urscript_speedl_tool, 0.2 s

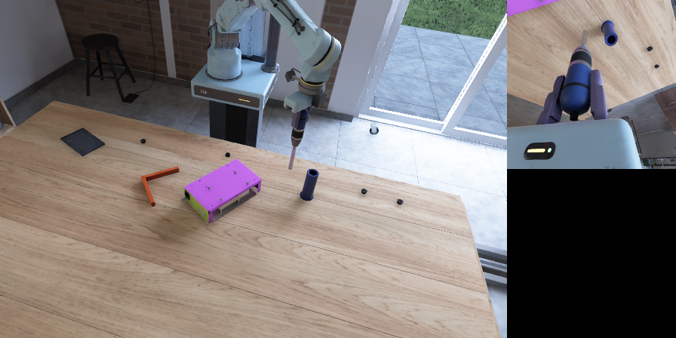R 179 503 752, -1 100 -1, 74 1 68, 34. Base. Camera 825, 5 69 73, 100 -7 0

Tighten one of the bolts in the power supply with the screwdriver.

speedl(in_tool([0.084, -0.151, 0.017, -0.02, 0.01, 0.66]), a=5)
rq_move(255)
set_base([0.000, 0.000, 0.00])
